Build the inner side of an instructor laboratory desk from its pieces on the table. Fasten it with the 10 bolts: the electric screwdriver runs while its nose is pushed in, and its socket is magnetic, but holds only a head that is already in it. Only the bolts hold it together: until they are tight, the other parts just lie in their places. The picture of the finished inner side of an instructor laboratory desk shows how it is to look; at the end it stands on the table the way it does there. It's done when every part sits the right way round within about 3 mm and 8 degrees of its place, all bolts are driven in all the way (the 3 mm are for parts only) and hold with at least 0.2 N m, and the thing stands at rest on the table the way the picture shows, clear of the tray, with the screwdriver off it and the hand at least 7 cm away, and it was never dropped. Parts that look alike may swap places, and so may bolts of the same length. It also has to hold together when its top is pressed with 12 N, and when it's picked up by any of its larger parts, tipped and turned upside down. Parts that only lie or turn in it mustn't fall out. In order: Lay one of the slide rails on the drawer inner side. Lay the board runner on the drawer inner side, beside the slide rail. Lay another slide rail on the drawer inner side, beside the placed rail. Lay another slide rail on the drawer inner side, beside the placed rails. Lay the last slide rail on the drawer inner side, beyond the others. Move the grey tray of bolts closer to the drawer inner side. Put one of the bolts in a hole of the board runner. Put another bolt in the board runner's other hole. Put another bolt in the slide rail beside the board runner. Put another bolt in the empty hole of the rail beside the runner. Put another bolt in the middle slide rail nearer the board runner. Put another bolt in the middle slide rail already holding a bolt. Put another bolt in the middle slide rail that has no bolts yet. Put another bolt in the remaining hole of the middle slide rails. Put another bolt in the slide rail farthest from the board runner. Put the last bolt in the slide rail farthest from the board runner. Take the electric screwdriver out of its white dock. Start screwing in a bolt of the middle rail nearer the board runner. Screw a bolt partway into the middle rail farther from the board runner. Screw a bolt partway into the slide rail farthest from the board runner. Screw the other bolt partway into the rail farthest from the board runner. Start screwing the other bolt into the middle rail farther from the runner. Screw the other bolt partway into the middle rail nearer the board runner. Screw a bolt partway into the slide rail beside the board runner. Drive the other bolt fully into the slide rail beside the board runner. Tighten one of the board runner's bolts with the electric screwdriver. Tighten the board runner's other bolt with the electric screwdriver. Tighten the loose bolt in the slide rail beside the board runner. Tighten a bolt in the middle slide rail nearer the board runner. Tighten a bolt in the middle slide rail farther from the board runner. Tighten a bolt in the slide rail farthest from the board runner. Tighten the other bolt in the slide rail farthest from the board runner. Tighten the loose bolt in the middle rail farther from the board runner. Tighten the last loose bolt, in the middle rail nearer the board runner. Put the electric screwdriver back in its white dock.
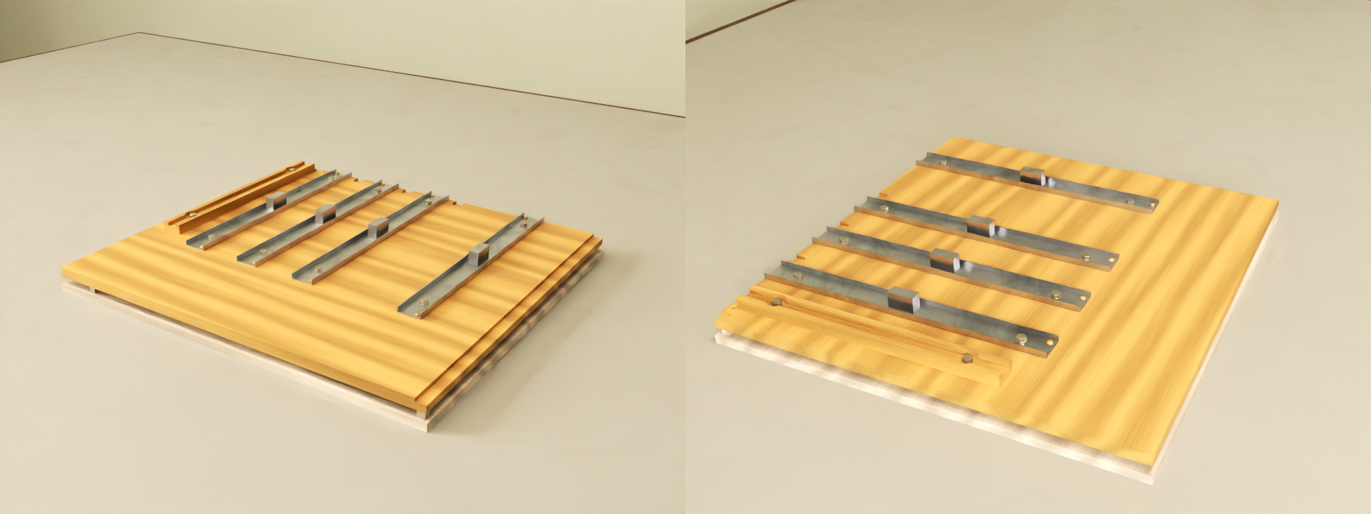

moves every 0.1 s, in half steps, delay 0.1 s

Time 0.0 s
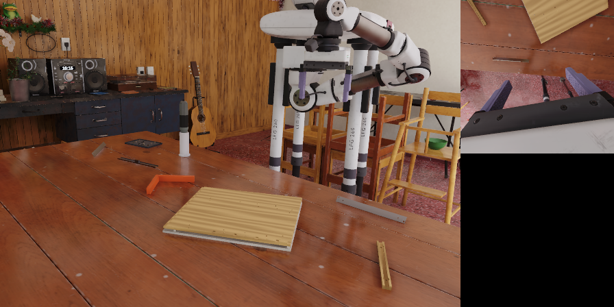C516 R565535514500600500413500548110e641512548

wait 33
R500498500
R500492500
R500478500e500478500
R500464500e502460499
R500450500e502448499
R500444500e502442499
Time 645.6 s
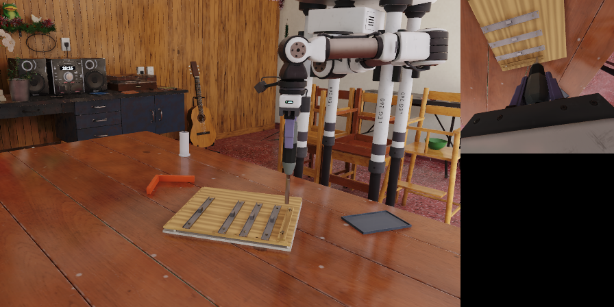C516 R539560484501600500527500596033e627499503

hold
hold
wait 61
R502498499
R509502496
R515504494
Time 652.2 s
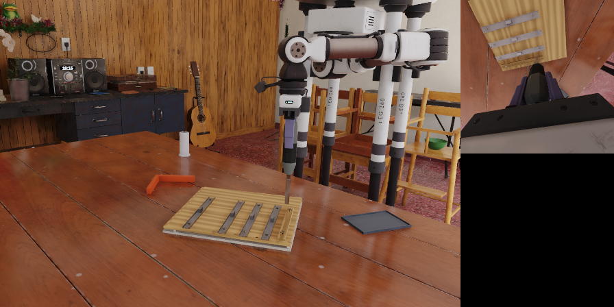C516 R539560484501600500527500596033e627499503

R512506498
R506504498
R502504499
R500504500e497496499
R500504500
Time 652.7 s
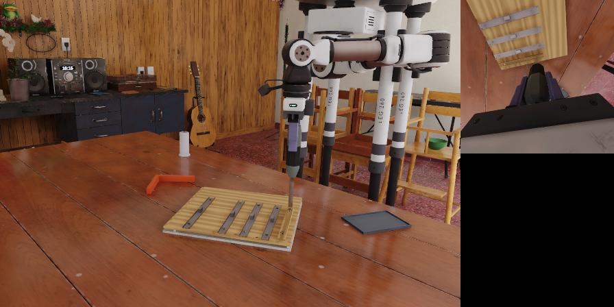C516 R541562483501600500527500596033e629500503

R500502500
R501502502
R501502502
R500502500
R500502500
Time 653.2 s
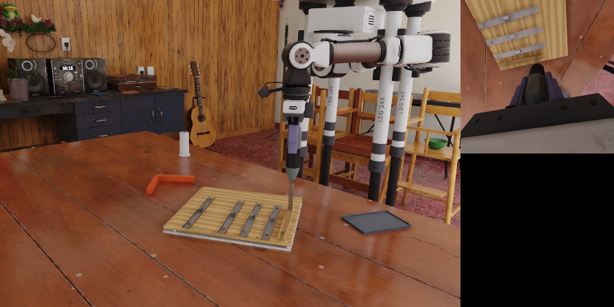C516 R541564483501600500527500596033e629500503

R500506500
R500508500
R500508500
R500510500
hold
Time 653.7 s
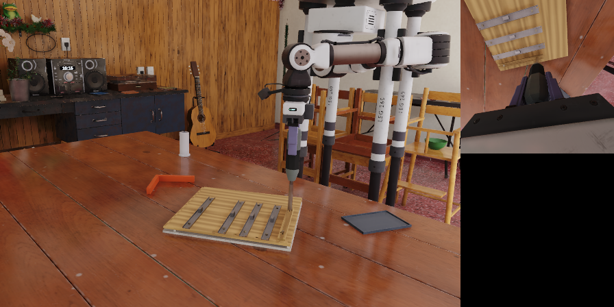C516 R541565483501600500527500596033e629501503

R500508500
hold
hold
hold
hold
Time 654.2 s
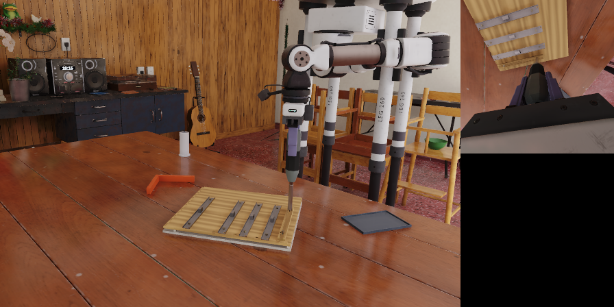C516 R541565483501600500527500596033e629501503

hold
hold
hold
hold
hold
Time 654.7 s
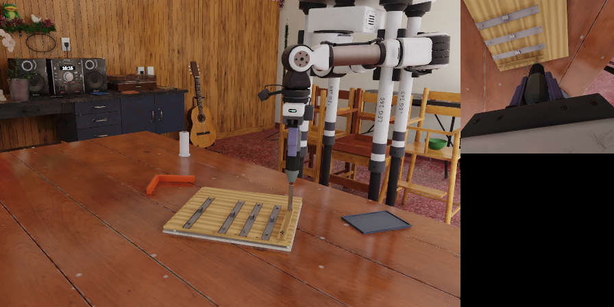C516 R541565483501600500527500596033e629501503

hold
R502508499
hold
R500508500
R500508500
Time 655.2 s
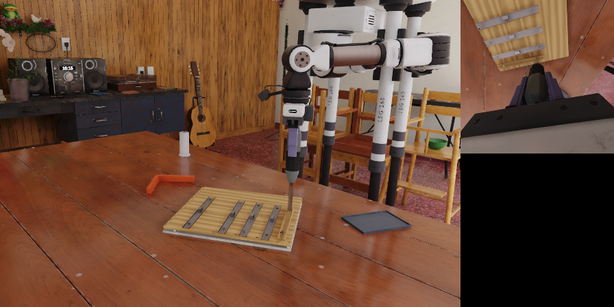C516 R541566483501600500527500596033e629502503

hold
R500508500
hold
R500508500
hold
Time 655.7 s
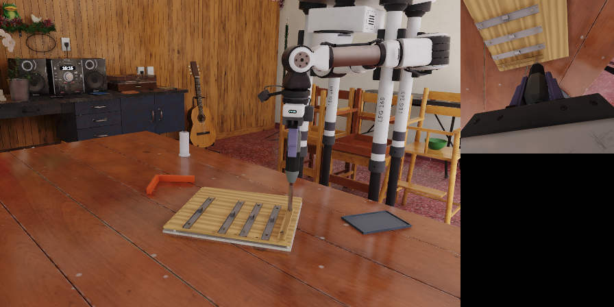C516 R541566483501600500527500596033e629502503

hold
R500510500
hold
hold
hold
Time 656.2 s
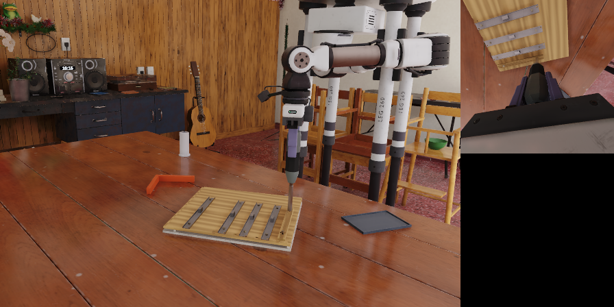C516 R541566483501600500527500596033e628502503

hold
R502510499
hold
hold
hold
